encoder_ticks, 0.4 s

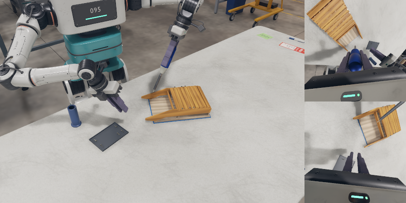R joints 60 36 -69 104 -103 73 -67, 454 -39 99, 6 45 -89, 78 54 32, 17. L joints 91 64 -80 109 -69 81 -94, 426 200 248, 1 -43 -90, 63 -70 34, 37. Torso joints 356. Base. Camera 1226 -339 809, -67 39 -63, 51 86 0
2735,2458,1264,3229,880,2873,1287,17,3085,2772,1138,3292,1267,2972,975,37,356,0,0,2048

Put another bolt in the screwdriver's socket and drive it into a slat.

2791,2423,1187,3187,816,2909,987,13,3112,2782,1144,3261,1191,3111,740,27,356,0,0,2048
